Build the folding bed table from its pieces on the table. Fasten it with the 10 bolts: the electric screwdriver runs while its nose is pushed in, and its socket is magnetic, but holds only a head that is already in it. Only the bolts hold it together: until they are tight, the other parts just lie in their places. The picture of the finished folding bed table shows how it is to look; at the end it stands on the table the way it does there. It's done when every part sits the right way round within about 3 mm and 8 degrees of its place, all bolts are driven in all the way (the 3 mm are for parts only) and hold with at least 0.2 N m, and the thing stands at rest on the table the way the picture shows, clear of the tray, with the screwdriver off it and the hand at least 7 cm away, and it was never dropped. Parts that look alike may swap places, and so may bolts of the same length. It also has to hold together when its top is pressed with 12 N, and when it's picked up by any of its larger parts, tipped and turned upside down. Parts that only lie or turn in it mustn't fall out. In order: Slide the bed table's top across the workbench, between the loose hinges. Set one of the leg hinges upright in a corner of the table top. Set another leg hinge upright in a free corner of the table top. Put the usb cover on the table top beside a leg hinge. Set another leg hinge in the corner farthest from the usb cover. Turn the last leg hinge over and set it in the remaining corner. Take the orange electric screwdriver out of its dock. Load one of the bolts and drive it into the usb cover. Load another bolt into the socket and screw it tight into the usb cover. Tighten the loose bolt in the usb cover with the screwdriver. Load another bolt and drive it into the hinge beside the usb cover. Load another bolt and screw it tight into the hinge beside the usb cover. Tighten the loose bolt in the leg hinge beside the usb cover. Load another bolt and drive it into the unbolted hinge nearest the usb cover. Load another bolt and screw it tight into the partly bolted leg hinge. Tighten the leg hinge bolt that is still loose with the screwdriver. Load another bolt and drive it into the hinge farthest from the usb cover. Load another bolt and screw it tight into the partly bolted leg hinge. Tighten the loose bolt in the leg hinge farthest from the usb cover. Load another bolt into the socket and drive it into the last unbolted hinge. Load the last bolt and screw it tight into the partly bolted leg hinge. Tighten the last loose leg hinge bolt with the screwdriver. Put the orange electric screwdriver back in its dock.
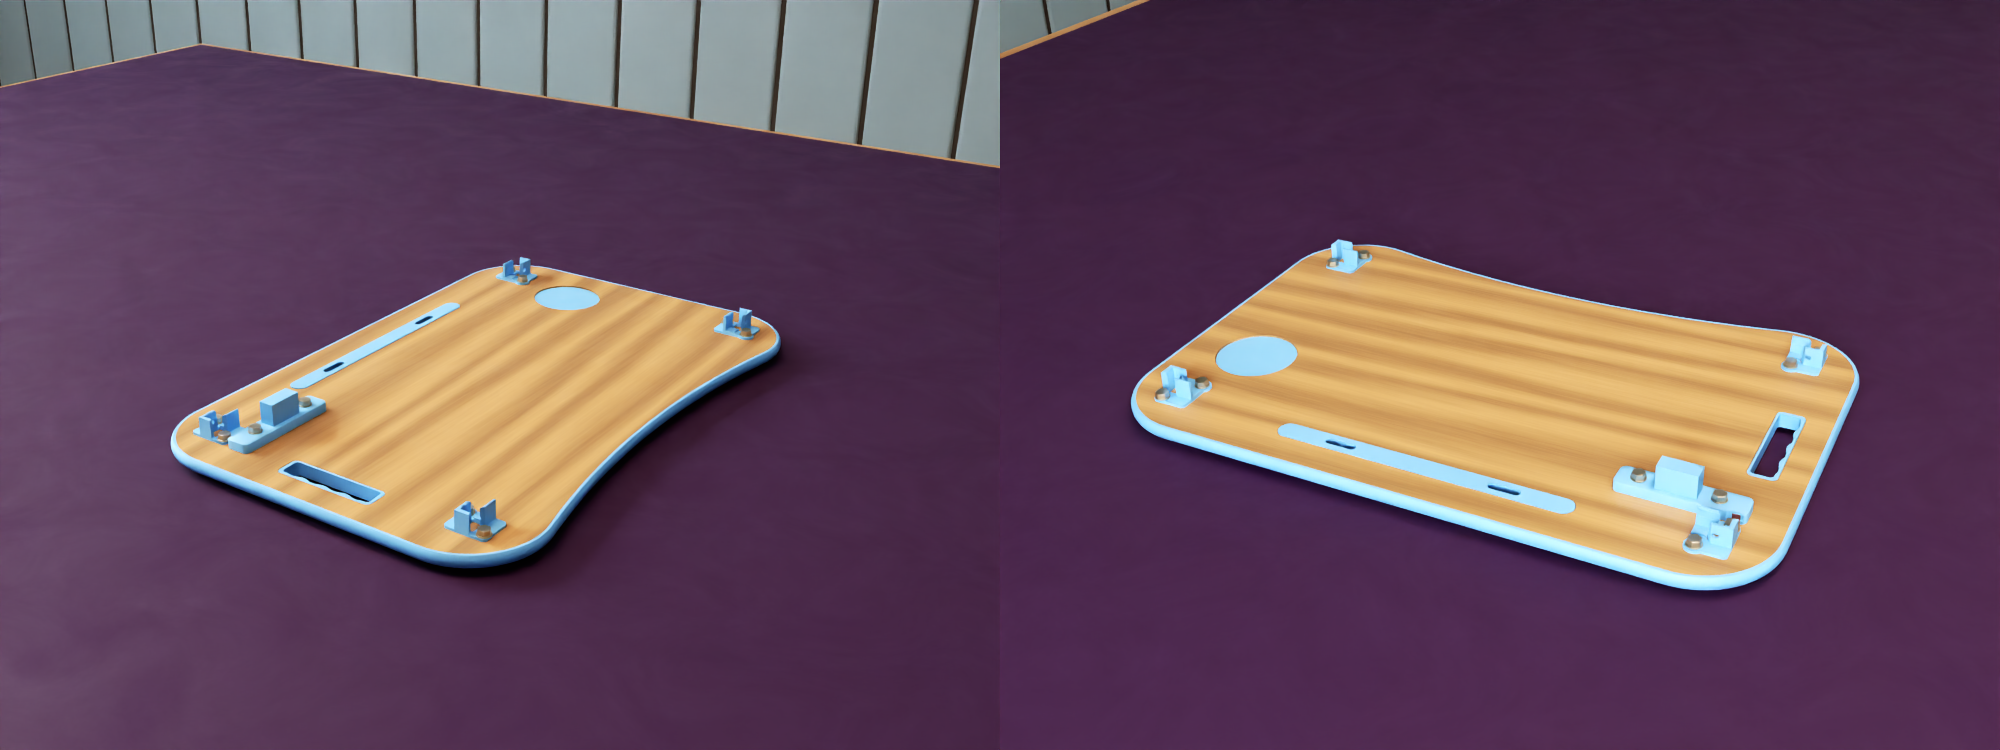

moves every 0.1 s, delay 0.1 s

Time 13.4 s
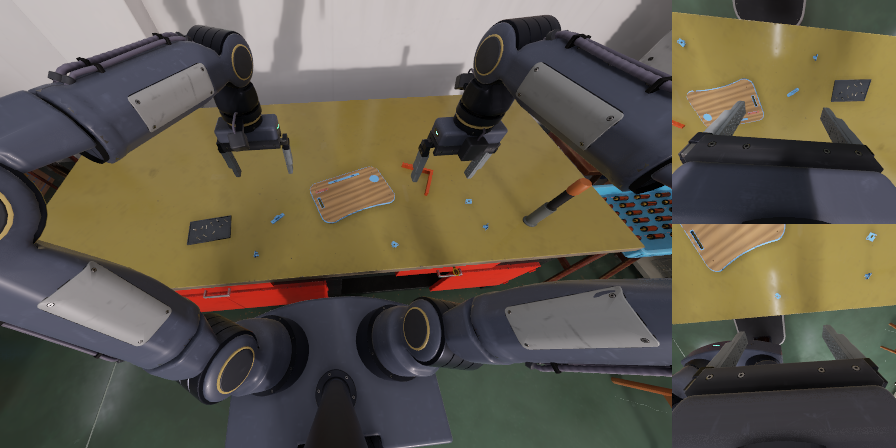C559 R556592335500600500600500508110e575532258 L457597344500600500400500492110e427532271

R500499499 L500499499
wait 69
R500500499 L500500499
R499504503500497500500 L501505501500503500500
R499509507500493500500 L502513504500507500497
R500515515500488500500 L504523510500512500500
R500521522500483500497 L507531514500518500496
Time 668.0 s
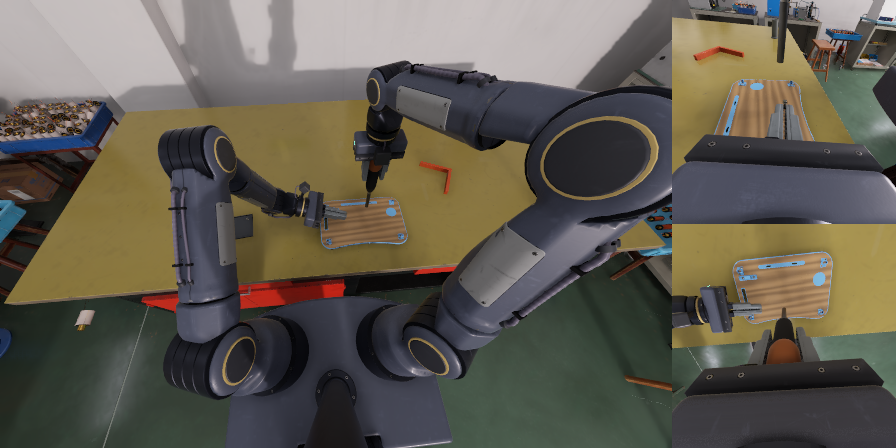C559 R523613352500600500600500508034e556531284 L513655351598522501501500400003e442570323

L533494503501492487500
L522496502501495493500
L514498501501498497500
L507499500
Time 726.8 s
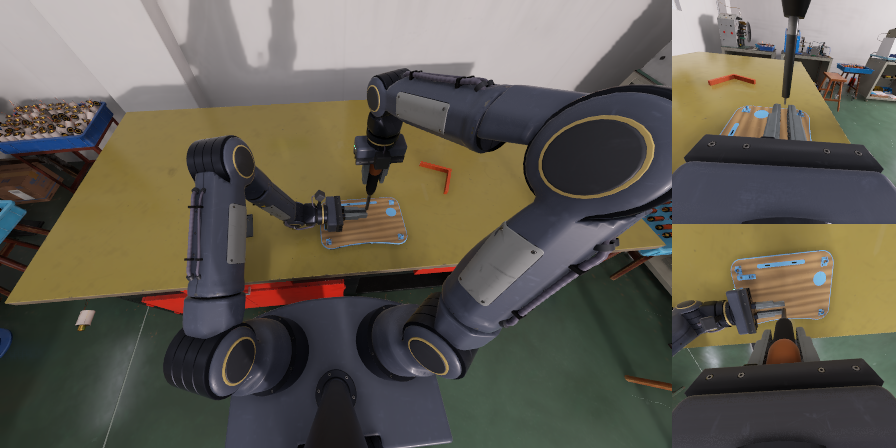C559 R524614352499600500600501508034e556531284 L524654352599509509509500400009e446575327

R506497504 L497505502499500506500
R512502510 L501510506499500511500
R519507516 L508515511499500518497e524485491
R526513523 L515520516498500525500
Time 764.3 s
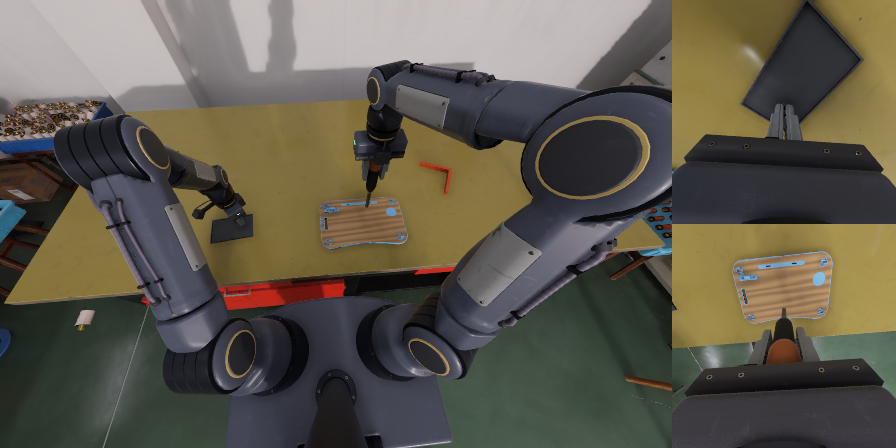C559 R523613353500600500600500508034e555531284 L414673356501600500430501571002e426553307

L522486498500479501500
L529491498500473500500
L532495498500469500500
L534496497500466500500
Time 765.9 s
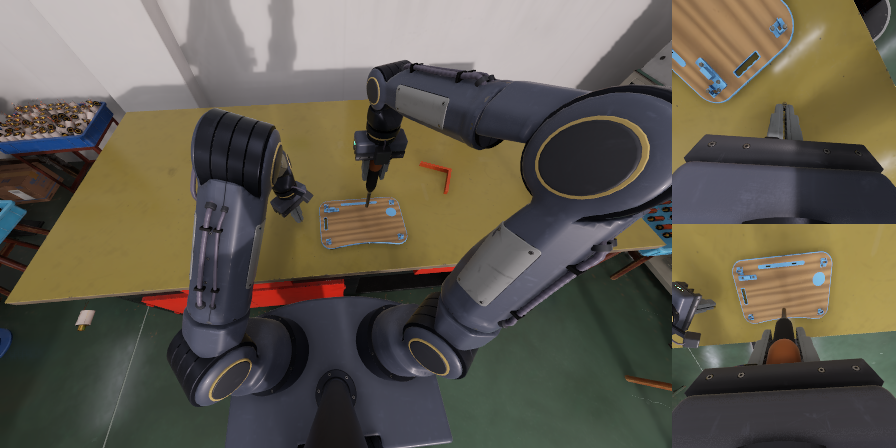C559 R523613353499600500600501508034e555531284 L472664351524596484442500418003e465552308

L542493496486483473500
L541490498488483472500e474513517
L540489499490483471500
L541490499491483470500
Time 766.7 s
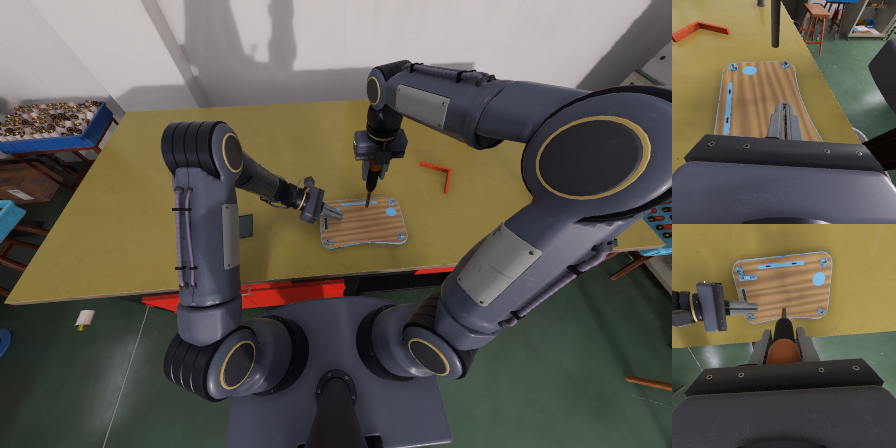C559 R523612353500600500600500508034e555531284 L508657350593537492491500400003e444566322

L531492502500488479500
L526494501501491486500
L520497501501495492500
L514499500501498496500
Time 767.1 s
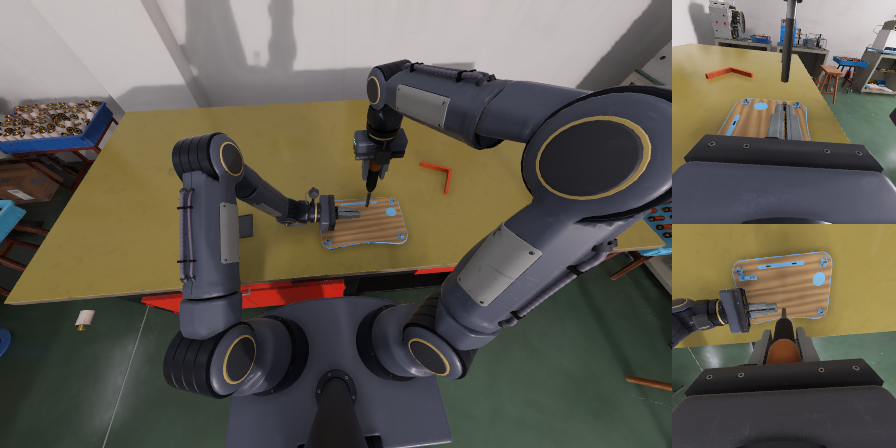C559 R523612353500600500600500508034e555531284 L521654351599511507508499400003e442576326

L509499500
hold
hold
hold
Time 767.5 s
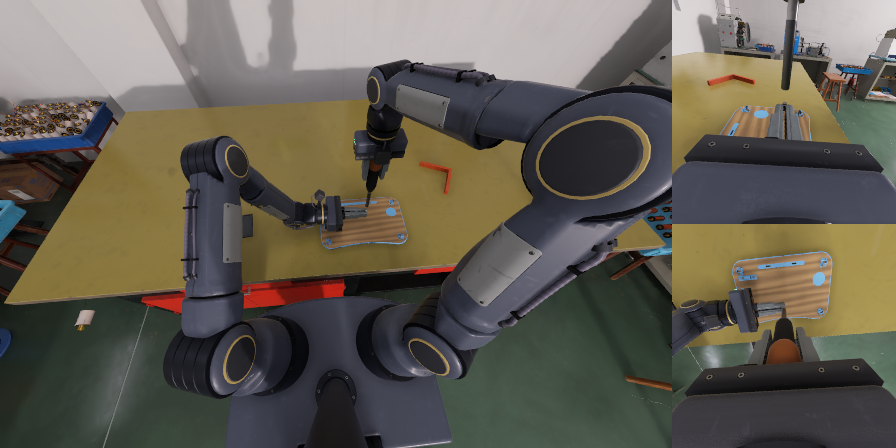C559 R523612353500600500600500508034e555531284 L524654352599508508509500400003e443576327

hold
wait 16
R500501499
R500504498
R500507498
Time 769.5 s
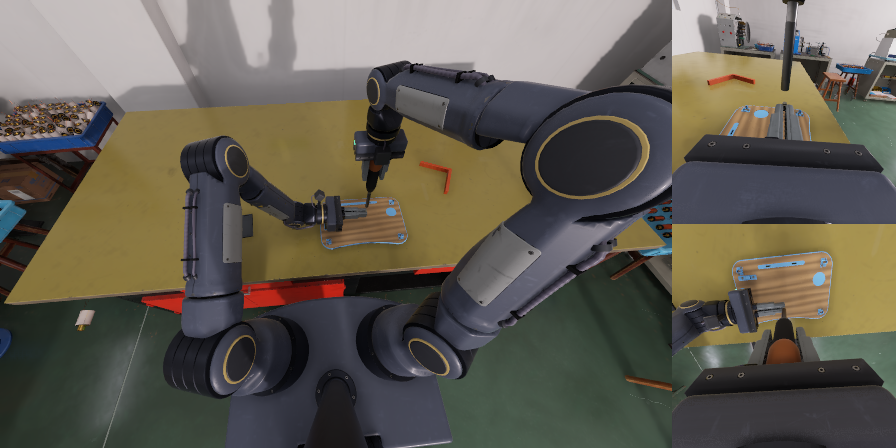C559 R523614352500600500600500508034e555531284 L524654352599508508509500400003e443576327

R500508498501500500500
R500507498
R500505498 L500499499
R499505499
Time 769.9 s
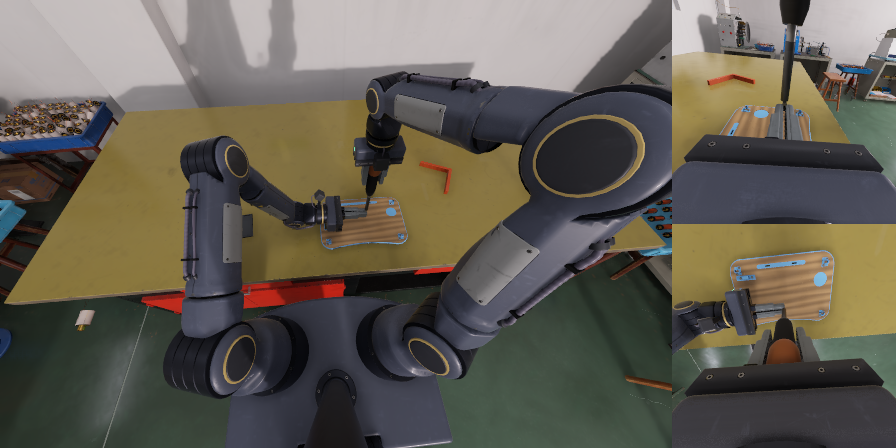C559 R524617352500600501600500508034e554531285 L524654352599508508509500400003e443576327

R499504499
R499504499
R500504499
R500503499
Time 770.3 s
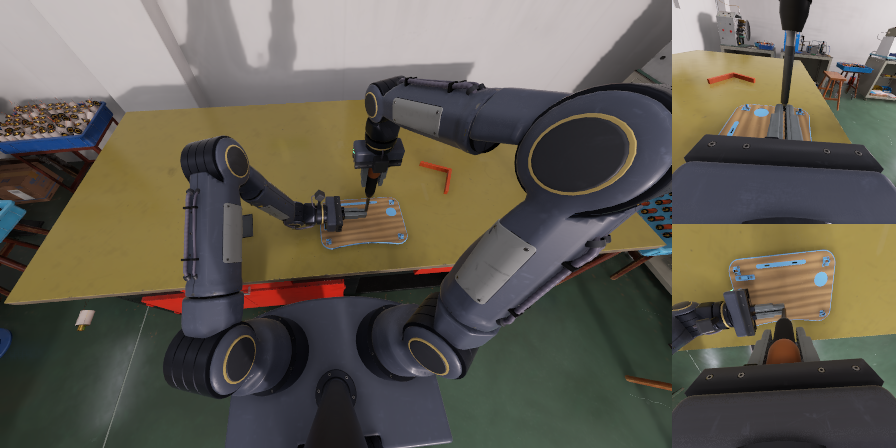C559 R523619352500600500600500508034e554531285 L524654352599509509509500400003e443576327

hold
R499500498
R499497498 L500498499500499500500
R500496499
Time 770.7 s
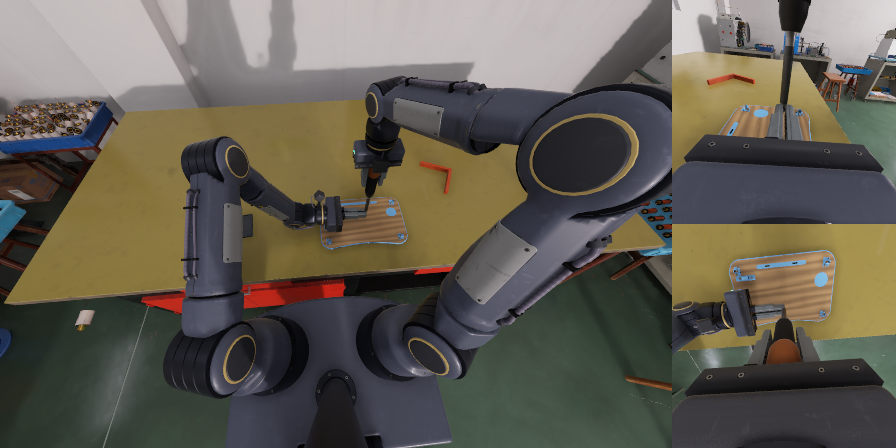C559 R523618352500600501600500508034e554531285 L524654352599509509509500400003e443576327

R500497499
L500499499
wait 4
R499498499
R500494499
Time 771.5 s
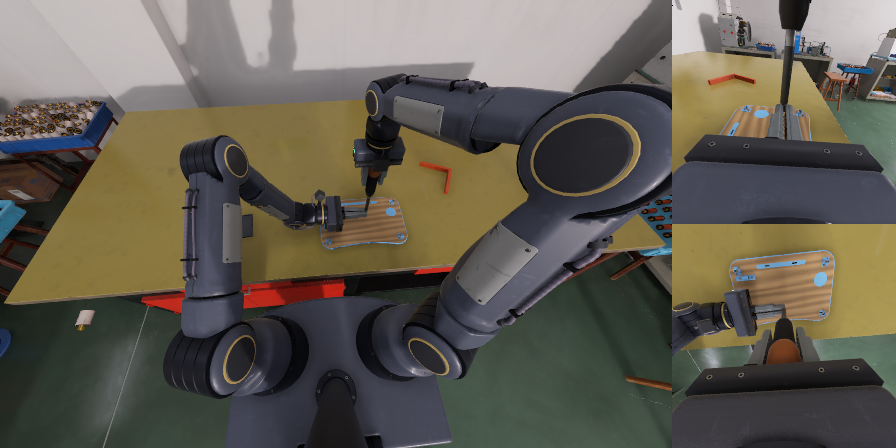C559 R523618352500600500600500508034e554531285 L524654352599509509509500400002e443576327

R500489499
R500487500
R499488500
R500492499
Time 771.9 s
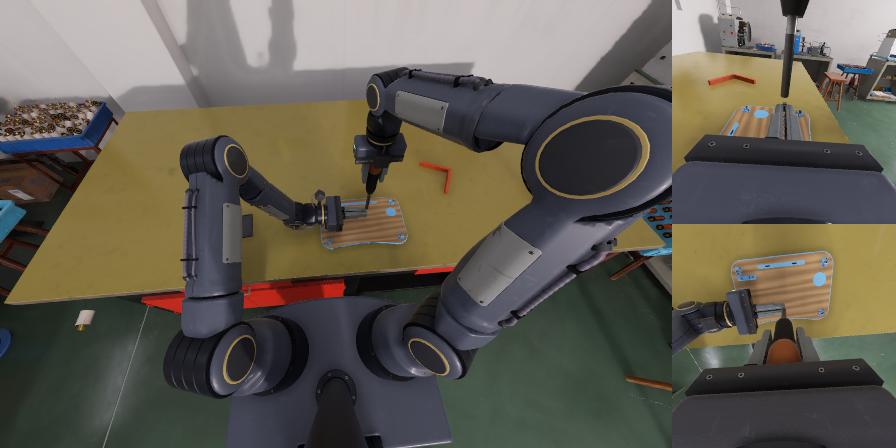C559 R523614353500600501600500508034e555531284 L524654352599509509509500400002e443576327

R500496499 L500500499
hold
hold
hold
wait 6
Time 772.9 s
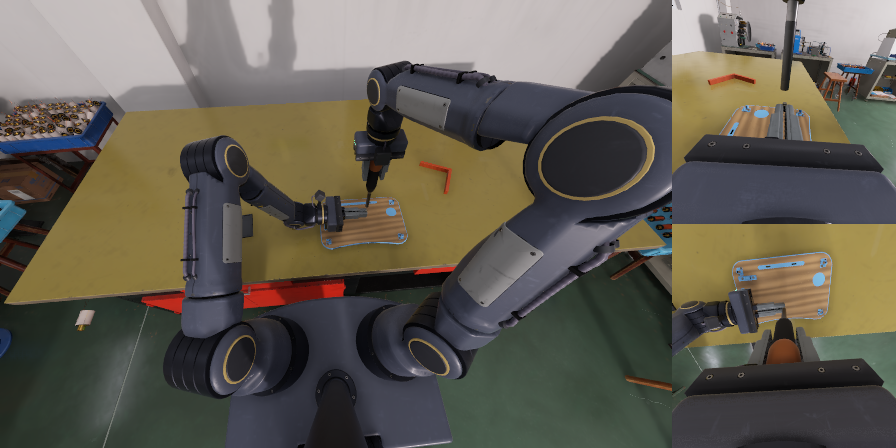C559 R523613353500600501600500508034e555531284 L524654352599509509509500400003e443576327

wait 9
R500501499
R500505498
R500508497
R500508497
R500507499
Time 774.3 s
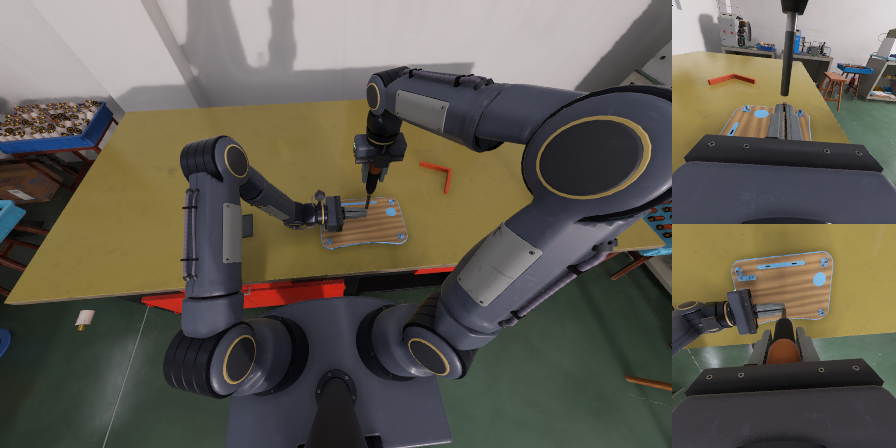C559 R524616352500600500600500508034e555531284 L524654352599509509509500400003e443576327

R500506500
R500505499
R500504498 L500498499
R501504498
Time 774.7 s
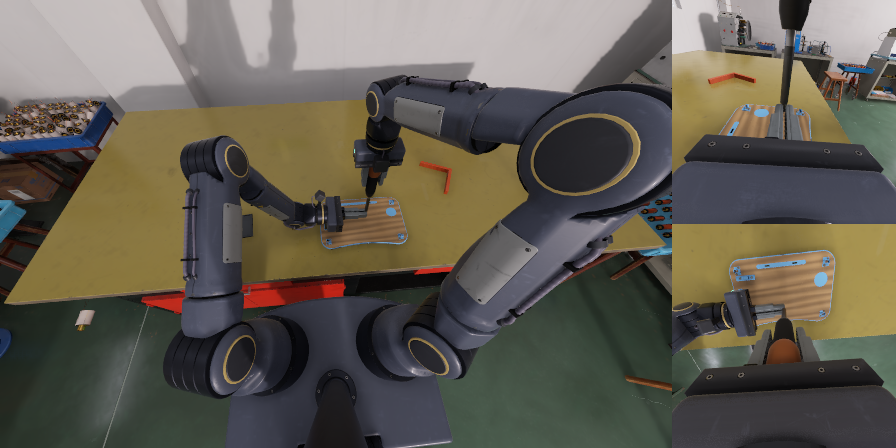C559 R524618352499600501600501508034e554531285 L524654352599509509509500400003e443576327

R501504498
hold
R500501499
R500498499
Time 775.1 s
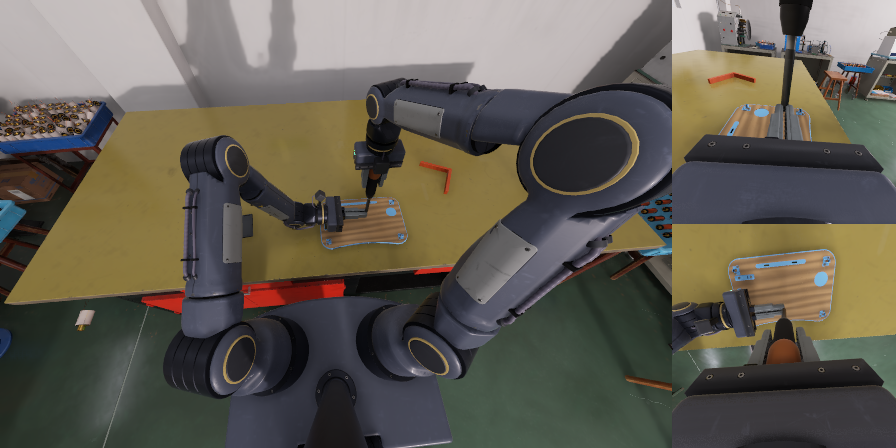C559 R524619352499600500600501508034e554531285 L524654352599510509509500400003e443576327

R500496499
R500496499
R500496499
hold
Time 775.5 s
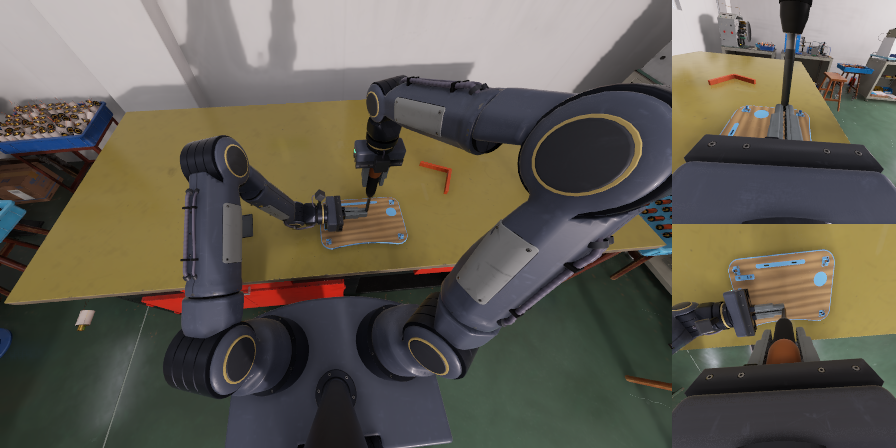C559 R524618352500600500600500508034e555531285 L524653352599509509509500400002e443576327

hold
hold
hold
hold
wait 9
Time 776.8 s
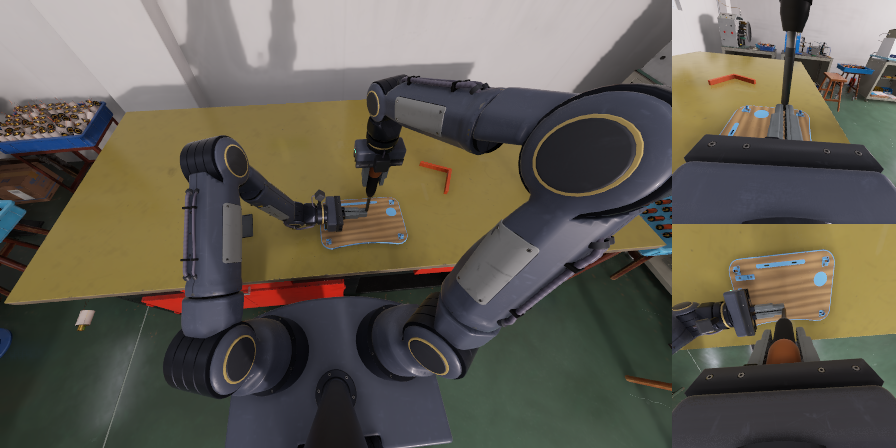C559 R524618352499600500600501508034e555531285 L524654352599509509509500400002e443576327

hold
R499499499
L500500499500500500514
R500499498 L500500499500500500507
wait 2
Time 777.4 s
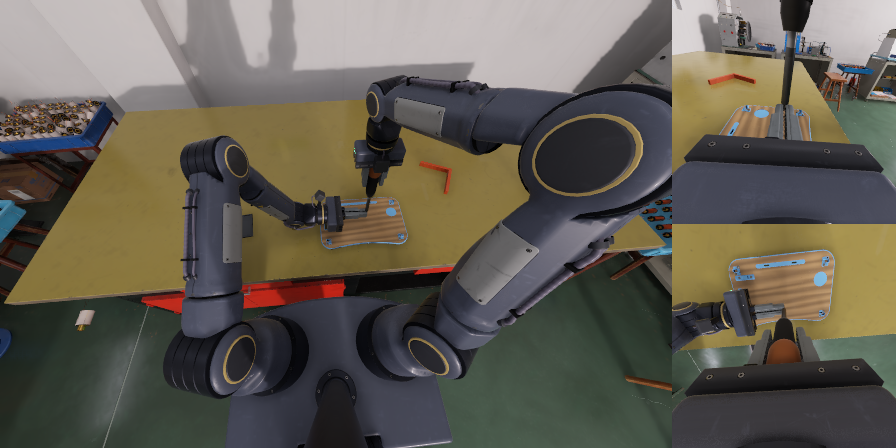C559 R524618352499600501600500508034e555531285 L524654352599509509509500400002e443576327

hold
hold
hold
hold
R499497499
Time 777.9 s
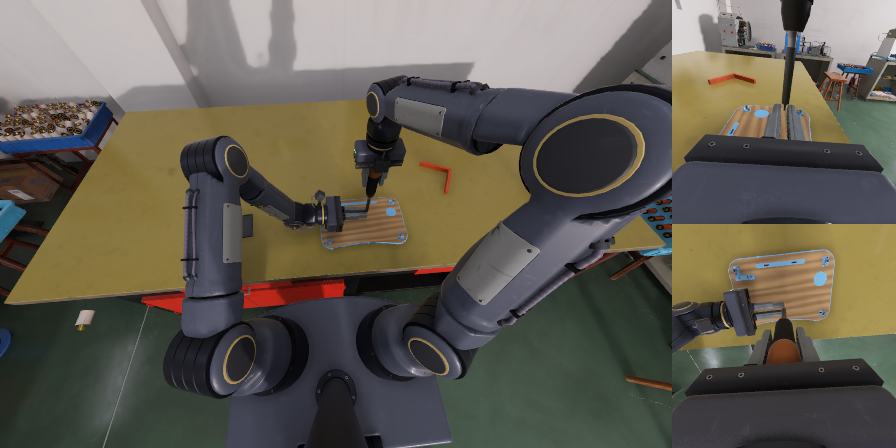C559 R524618352500600501600500508034e555531285 L524654352599509509509500400008e443576327

R499494499
R500490499
R500489499
R500491499 L499499499500500501497
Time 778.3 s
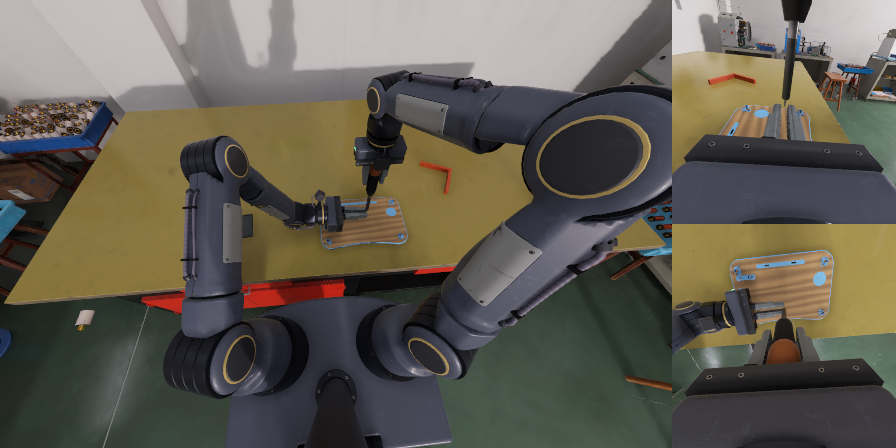C559 R524615352500600500600500508034e555531284 L524654352599509509509500400008e443576327

R502493501 L497500500500500502500
R506496505 L498504503500500505500
R512501511 L502509508499500511509
R519506518 L509514514498501517497e525486493
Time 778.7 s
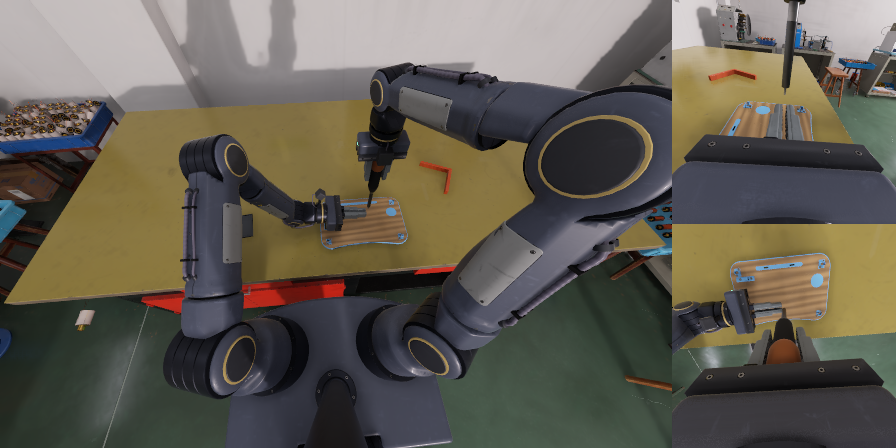C559 R527614355500600500600500508034e555532285 L524656354598518509509500400001e445574326

R527512525 L518519520498501524500
R533517529501500500500 L525523524498500527500
R535519531 L525523523498499525500
R535519532 L522522518499499521500
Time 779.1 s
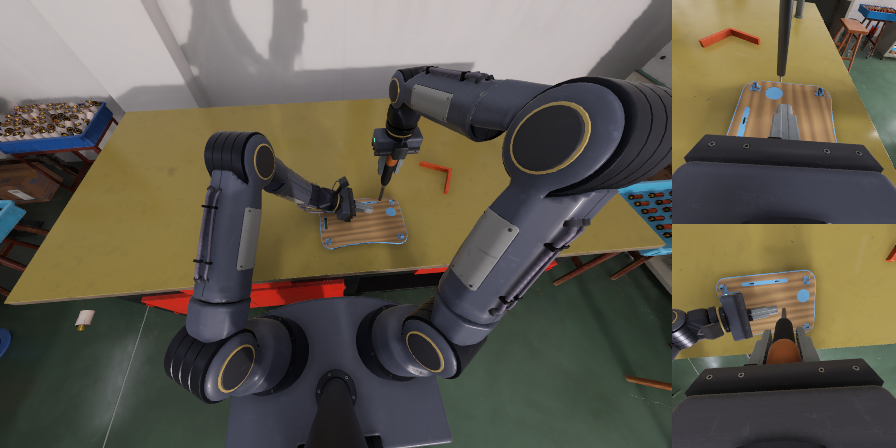C559 R540622368499600501600501508034e555535295 L533666364585552507508499400000e463569321

R532520530501500500500 L515519512500499515500
R526519525 L508516506500500508500
R519517519 L502513501500500504500
R512514512 L499511499
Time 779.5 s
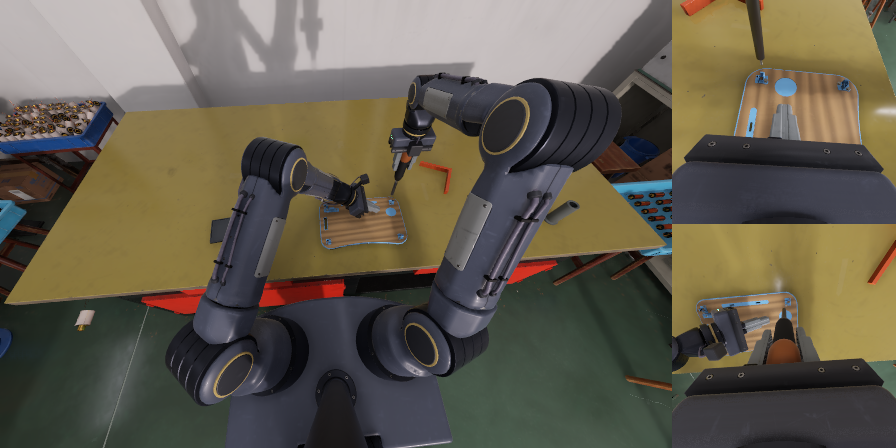C559 R552631379499600501600501508034e556542305 L538673367576564506508500400000e473573320

R506509505 L498506499
R501504500501500500500 L498504498
L499505498
R499498499
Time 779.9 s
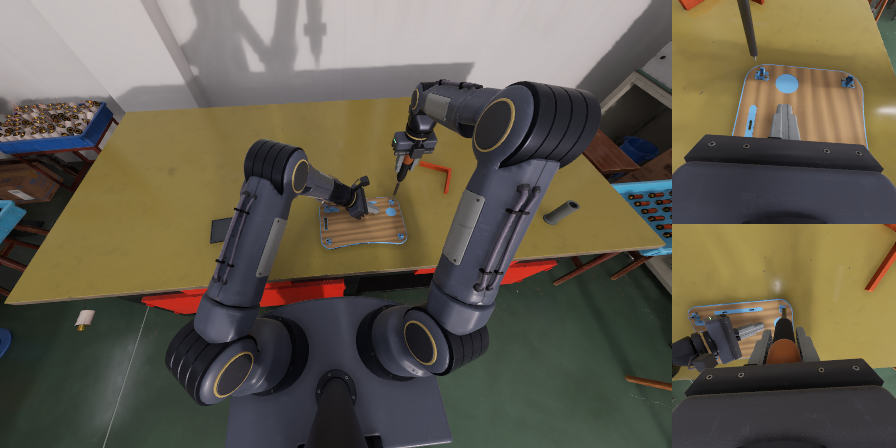C559 R554634381499600502600501508034e556543308 L538674368577564507509501400000e473574321

hold
hold
hold
hold
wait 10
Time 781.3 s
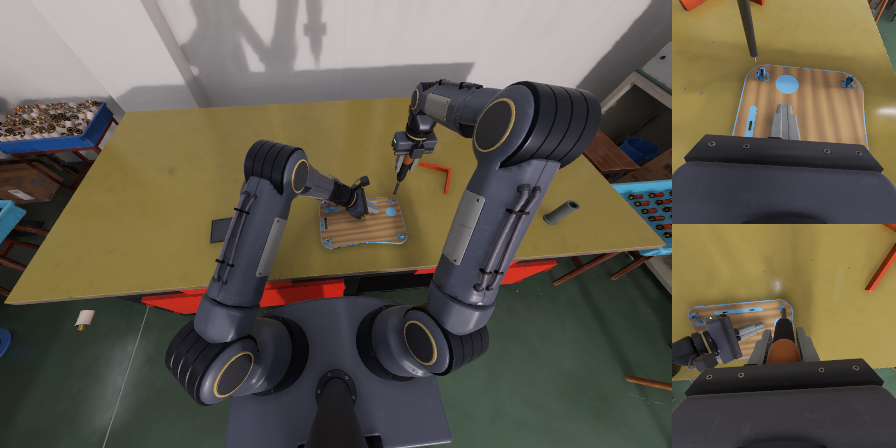C559 R554634381499600502600501508034e556543308 L538674368577564507509501400000e473574321

hold
hold
hold
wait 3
R499501500
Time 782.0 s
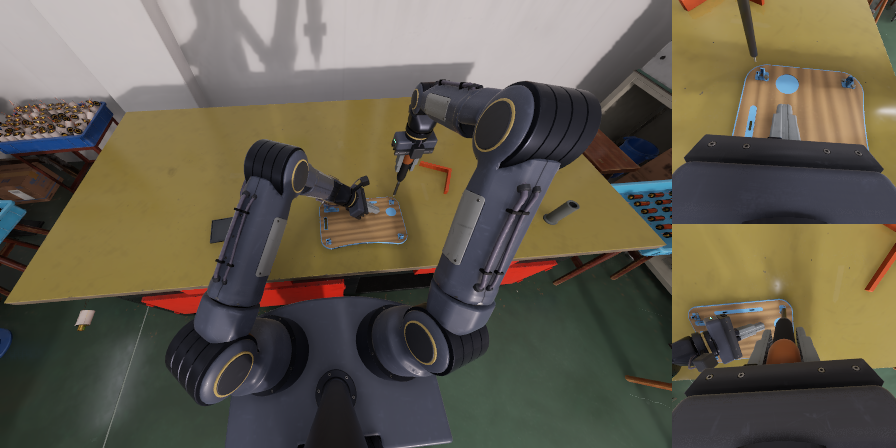C559 R554634381499600502600501508034e556543308 L538674368577564507509501400000e473574321

R499506500
R499509500
R500510499
R500509499
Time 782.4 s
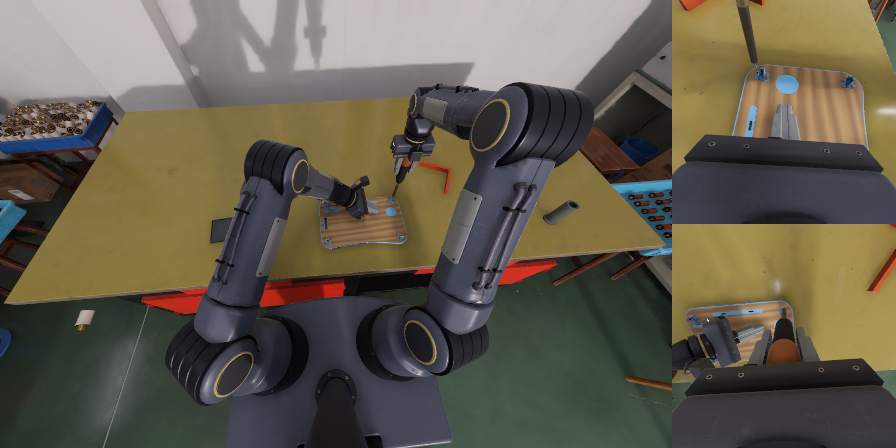C559 R554638381499600502600501508034e556544309 L538674368577564507509501400000e473574321

R499507498
R499504499
R499501499
R500500499
